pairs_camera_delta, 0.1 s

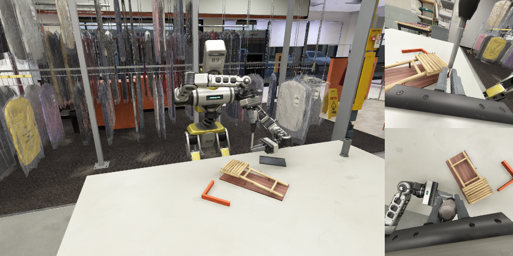R 331 -40 1119, 26 96 3, -78 23 -58, 27. L 341 119 1186, -96 22 -17, -24 -32 92, 10. Base. Camera 630, -2 -94 -34

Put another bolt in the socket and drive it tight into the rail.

R: position x=+0 y=-2 z=+0 rotation rx=-0.2 ry=+0.1 rz=-0.1 grip=-27 | L: position x=+0 y=+0 z=+0 rotation rx=+0.1 ry=+0.1 rz=-0.2 grip=+4 | base forward=+0 left=+0 turn_left=+0.0
